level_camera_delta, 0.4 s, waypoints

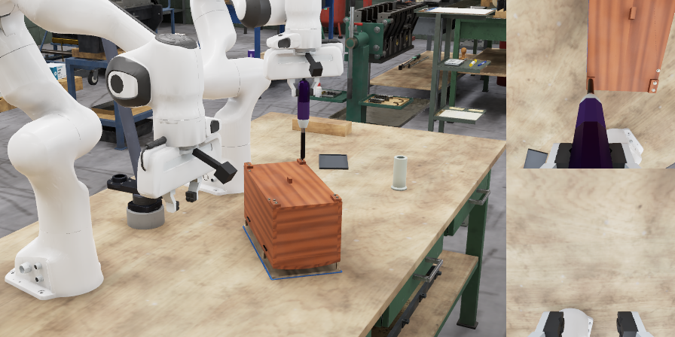R -128 458 1205, 0 100 0, -52 0 -86, 43. L 123 393 1795, 1 100 -5, -97 0 -26, 28. Camera 757, 0 32 95, 100 1 0

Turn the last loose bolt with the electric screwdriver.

R500500500 L500498500500500500472
